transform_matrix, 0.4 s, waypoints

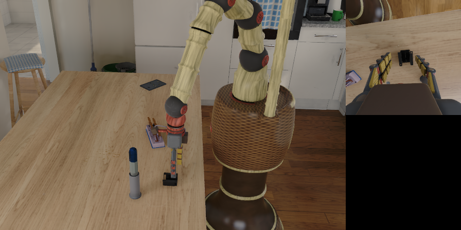R 366 398 79, 0 -1 -100, 8 100 -1, 76. Base. Camera 330 1503 944, 4 -87 -49, -100 -5 1
matrix: -0.996 0.085 -0.002 0.366 0.085 0.996 -0.010 0.398 0.001 -0.011 -1.000 0.079; gripper: 0.076
base: 0.000 0.000 0.000

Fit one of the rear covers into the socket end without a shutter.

matrix: -0.999 0.034 -0.004 0.363 0.034 0.999 0.000 0.407 0.004 0.000 -1.000 0.075
